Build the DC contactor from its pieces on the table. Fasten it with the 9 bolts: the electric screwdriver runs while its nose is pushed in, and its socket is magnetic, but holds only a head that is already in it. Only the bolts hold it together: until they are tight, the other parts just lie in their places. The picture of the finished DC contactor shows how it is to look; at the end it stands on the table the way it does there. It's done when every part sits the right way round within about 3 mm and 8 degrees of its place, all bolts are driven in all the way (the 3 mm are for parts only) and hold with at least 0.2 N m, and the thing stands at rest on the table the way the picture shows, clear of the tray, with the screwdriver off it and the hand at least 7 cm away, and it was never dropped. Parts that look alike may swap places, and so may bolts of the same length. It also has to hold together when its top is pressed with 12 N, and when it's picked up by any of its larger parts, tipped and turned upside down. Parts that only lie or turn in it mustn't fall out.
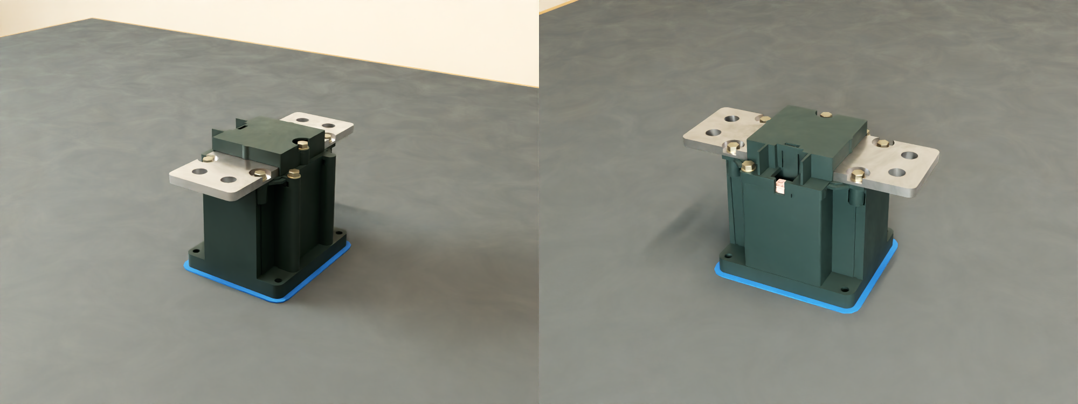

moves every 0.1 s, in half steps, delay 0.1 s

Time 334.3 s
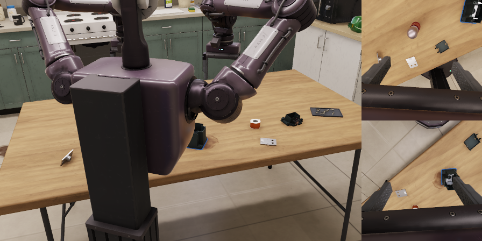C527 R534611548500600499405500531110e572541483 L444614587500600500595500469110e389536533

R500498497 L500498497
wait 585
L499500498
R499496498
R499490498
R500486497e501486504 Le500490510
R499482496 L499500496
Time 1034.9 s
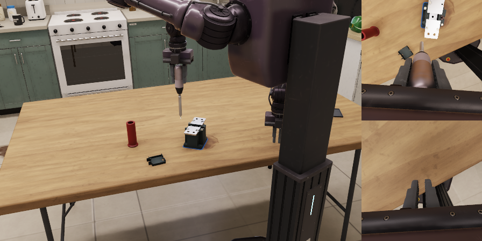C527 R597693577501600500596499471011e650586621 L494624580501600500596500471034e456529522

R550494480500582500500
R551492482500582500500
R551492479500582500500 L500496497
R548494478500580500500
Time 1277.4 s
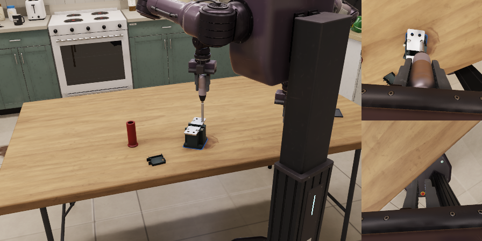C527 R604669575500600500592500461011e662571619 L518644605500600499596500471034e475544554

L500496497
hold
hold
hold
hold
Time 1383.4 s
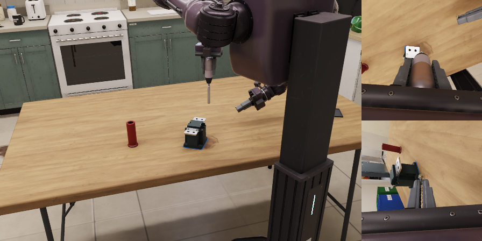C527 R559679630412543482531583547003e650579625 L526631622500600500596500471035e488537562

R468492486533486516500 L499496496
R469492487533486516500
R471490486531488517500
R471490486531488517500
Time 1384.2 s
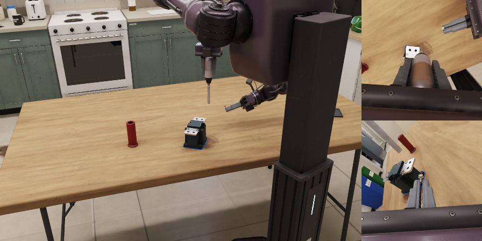C527 R545677626406530483501552586003e642586625 L526630622500600500596499471035e488537562

R471494486530492515500
R471496486529494514500
R472498488525494512500e467518498
R472496491522494511500
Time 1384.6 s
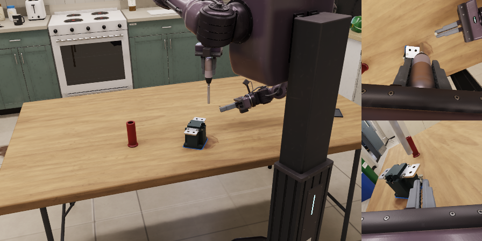C527 R538676624404522483490529595003e637590625 L526630622500600500596499471035e488537562

R470494492522496511500
R472494491521496510500
R474492491517496507500
R477494492515498507500
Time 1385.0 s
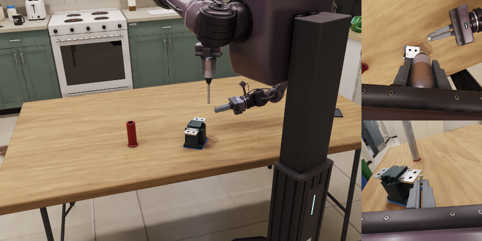C527 R532675622403518482484512598003e631593624 L526631622500600500596499471035e488537562

R476496490512498506500
R479496490508498504500
R484496491
R491498494
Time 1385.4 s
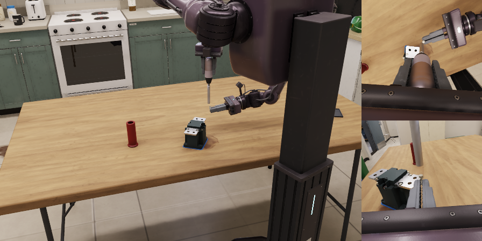C527 R527674621403515482482502598003e627595624 L526630622500600500596500471035e488537562

hold
hold
hold
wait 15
L501502494
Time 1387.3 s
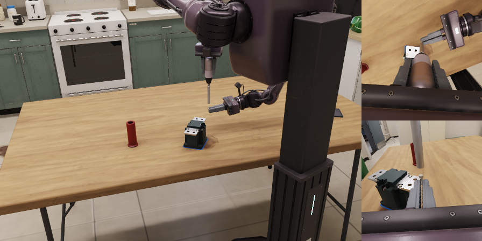C527 R525674620403515482482502598003e627595624 L526630622500600500596499471035e488537562

L501508494
L500510493
L500508493
L499506496
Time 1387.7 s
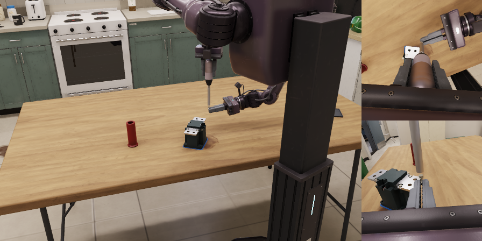C527 R525674620403515482482502598003e627595624 L526633621500600500596500471035e488538562

L500504497
L500502497
hold
L498498497
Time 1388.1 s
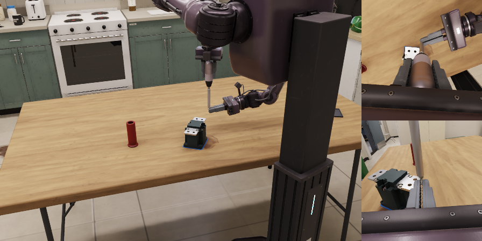C527 R525674620403515482482502598003e627595624 L526634621500600500596499471035e488539563

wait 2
L499496496
hold
L501498494
L502498496
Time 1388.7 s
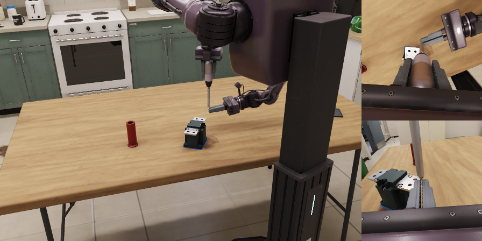C527 R525674620403515482482502598003e627595624 L526634621500600500596499471035e488539563

hold
hold
L500498497500506500500
L499498496500520500500
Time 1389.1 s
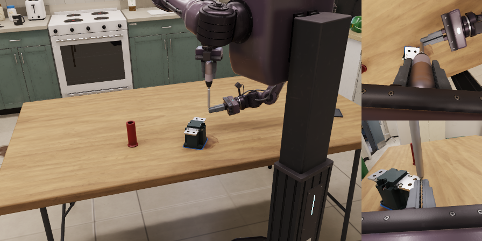C527 R525675620403515482482502598003e627595624 L526634621500600500595500470035e488539563

L499498496500532500500
L499498496500536500500
L499498496500538500500
L501498494500538500500
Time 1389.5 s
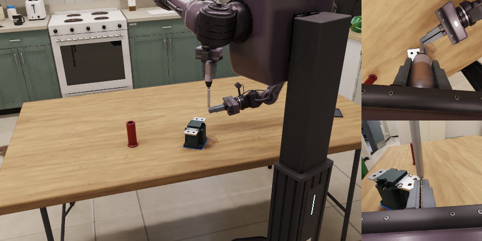C527 R525675620403515482482502598003e627595624 L526635621500600499586499448035e488538563

L501498494500538500500e508488501
L501498494500538500500
L501498494500536500500
L501498494500536500500
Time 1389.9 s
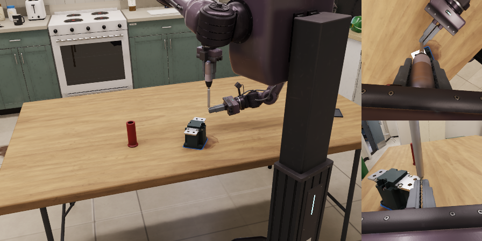C527 R525675620403515482482502598003e627595624 L526635621500600500567500425035e489536563

R499496498 L499498496500538500500
R499496498501500502500 L499498496500538500500e511488502
L501498494500536500500
L501498494500536500500
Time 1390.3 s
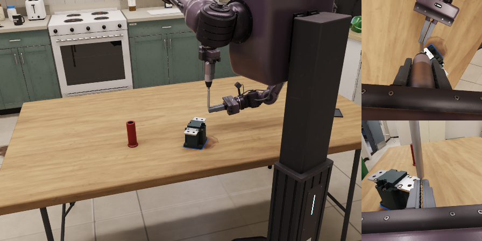C527 R525674620403514482482501598002e627595624 L526635621500600500542500409035e491533563

L499496496500538500500
L498496494500538500500
L499496496498536501500
L499498496498536501500
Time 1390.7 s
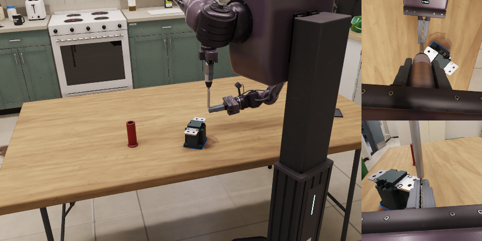C527 R525674620403514482482501598003e627596624 L526635620500600500515500401035e491531562

L499498496500532500500e513488501
L499498496500518500500
hold
L499496496
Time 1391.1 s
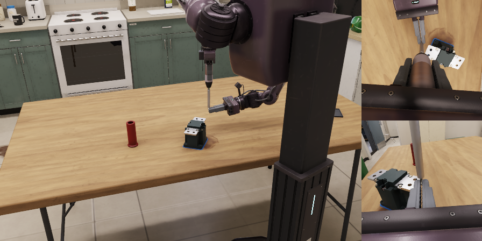C527 R525674620403515482482501598002e627596624 L526635620500600500496500400035e493529562

hold
hold
hold
hold
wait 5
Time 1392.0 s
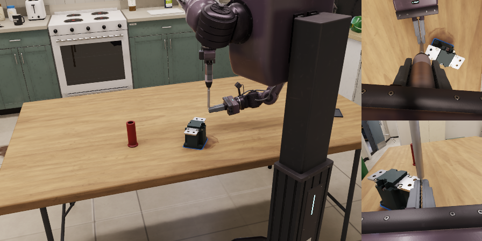C527 R525674620403514482482501598002e627596624 L526635620500600500496500400035e493529562

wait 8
R500498497502500499515
R500500497502500499512
hold
hold
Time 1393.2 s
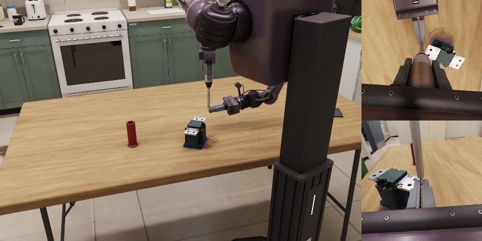C527 R525674620403515482482501598002e627595624 L526635620500600500496500400035e493529562

hold
hold
hold
hold
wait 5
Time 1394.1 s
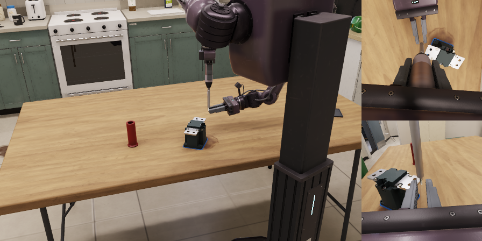C527 R525675620403515482482501598014e627595624 L526635620500600500496500400035e494529562

hold
hold
hold
hold
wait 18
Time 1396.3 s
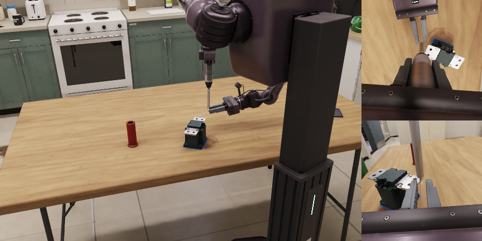C527 R525675620403515482482501598014e627595624 L526635620500600500496500400035e494529562

hold
hold
hold
hold
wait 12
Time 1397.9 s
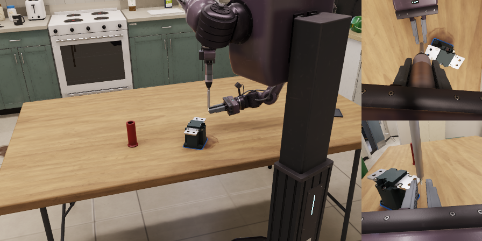C527 R525675620403515482482501598014e627595624 L526635620500600500496500400035e494529562

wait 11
R505498497
R513498498
R523498501
R529500507 L498496494
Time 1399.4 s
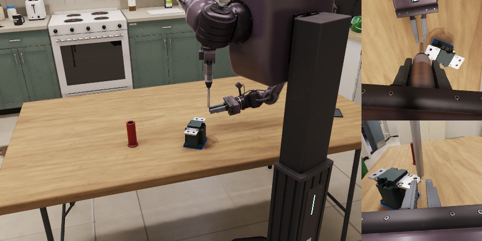C527 R527675620403515482482501598014e628595624 L526635620500600500496500400035e494529562

R535502515 L492496489
R537504528 L482494481
R531506541 L465494468
R525506546 L453494457
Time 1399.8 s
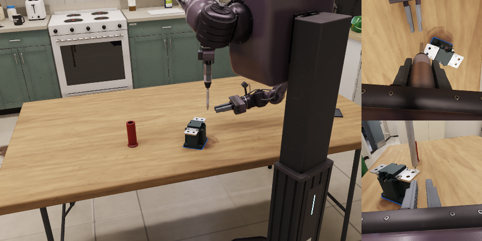C527 R534675625403515482482501598014e632595624 L524635619500600500496500400035e491528561

R519506545 L446492443
R516506540 L444490437e448480453
R508500529 L446494440
R505498514 L452500448500500500500
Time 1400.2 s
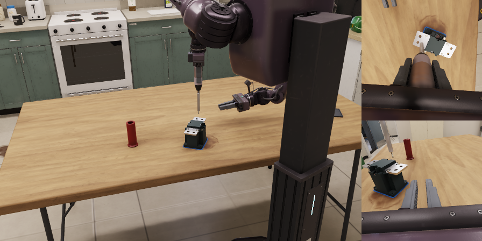C527 R539677635403515482482501598014e632597622 L513634608500600500496500400035e480524552

R502498506 L463506460
L476510473
L490508485
L497504492
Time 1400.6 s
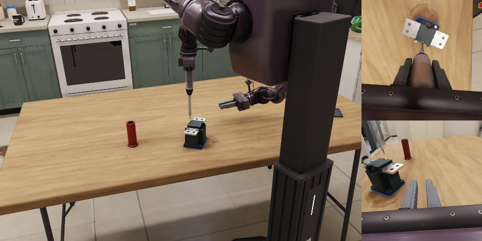C527 R540677638403515482482501598014e631598621 L504635599500600500496500400035e473524545

hold
hold
hold
hold
hold
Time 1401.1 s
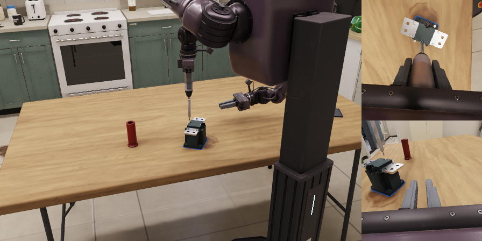C527 R540677638403515482482501598014e631598621 L504636599500600500496500400035e472524545

hold
hold
hold
hold
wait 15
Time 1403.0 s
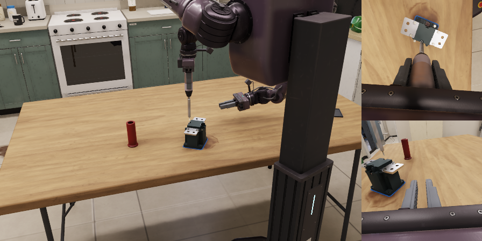C527 R540677638403515482482501598014e631598621 L504636599500600500496500400035e472524545

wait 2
L500498497
L499502498
L499504498e505502507
L499506498
L499506498
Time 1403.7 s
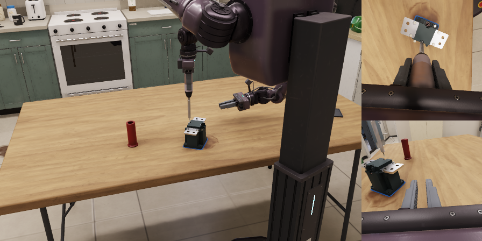C527 R540677638403515482482501598014e631598621 L504638599500600500496500400035e473525545

L500506497
L502506496
L499506496
hold
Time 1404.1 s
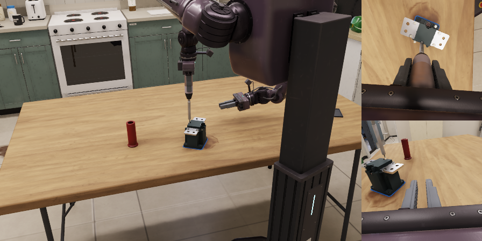C527 R540677638403515482482501598014e631598621 L504640599500600500496500400035e473526546

L499500498
L500500497e494514502
L499500496
Le493514497
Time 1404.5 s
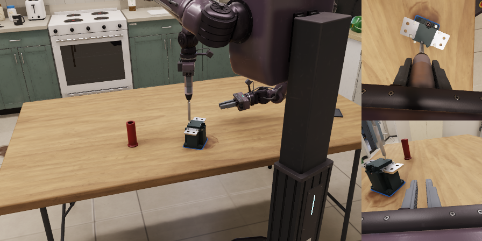C527 R540677638403515482482501598014e631598621 L504641599500600500496500400035e472527546

L500498497
L500500497
R499496498500500500500
R500498497
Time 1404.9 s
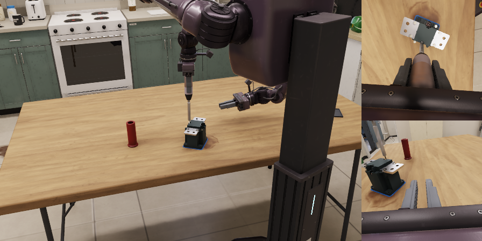C527 R540677638403515482482501598014e632598621 L504641599500600500496500400035e471529546

hold
hold
hold
hold
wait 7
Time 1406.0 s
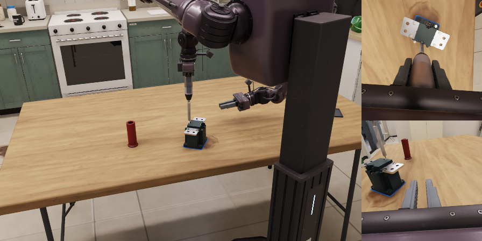C527 R540677638403515482482501598014e632598621 L504641599500600500496500400035e471529546

hold
hold
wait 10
L500496497
L502494499
